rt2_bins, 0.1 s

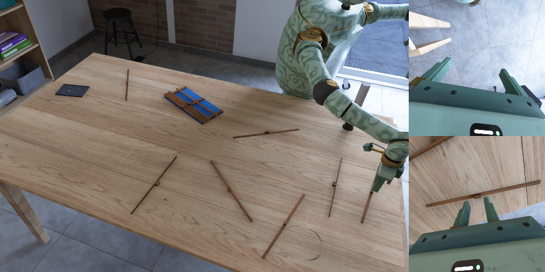R 612 -467 51, 0 -1 -100, -22 98 -1, 32. L 439 280 133, 0 0 -100, 0 100 0, 110. Base. Camera 676 -1414 948, -52 52 -68, 70 71 1

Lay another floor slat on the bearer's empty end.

0 128 128 125 128 128 128 182 128 128 128 128 128 128 0 128 128 128
